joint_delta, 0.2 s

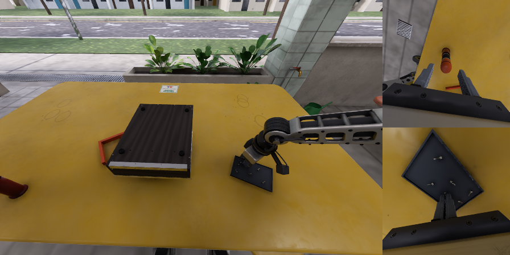R joints 96 54 -126 116 -105 56 -147, 383 -225 16, 9 6 -99, -55 84 0, 2. L joints 94 99 -73 82 -94 110 -98, 276 620 253, 1 0 -100, 99 16 1, 59. Torso joints 366. Base. Head 0 45. Camera 121 0 481, 71 0 -71, 0 -100 0

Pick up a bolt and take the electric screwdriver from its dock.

R498499499498499498500498 L500499500501500500502500 B500500500 E501500
